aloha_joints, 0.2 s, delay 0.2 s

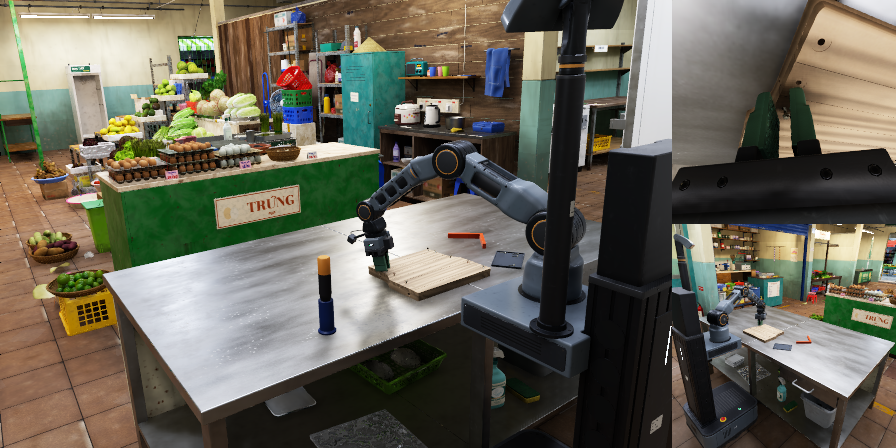R joints -16 55 73 -3 62 168, 572 142 806, -16 -10 -98, 50 -86 1, 14. Torso joints 455. Base. Camera -700 1111 1415, 81 -51 -28, -54 -84 -4
[-0.287, 0.958, 1.276, -0.049, 1.086, 2.932, 0.15, 0.455, 0.000, 0.000, 0.000]

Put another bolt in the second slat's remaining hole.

[-0.178, 0.730, 1.582, -0.019, 0.864, 2.794, 0.26, 0.455, 0.000, 0.000, 0.000]
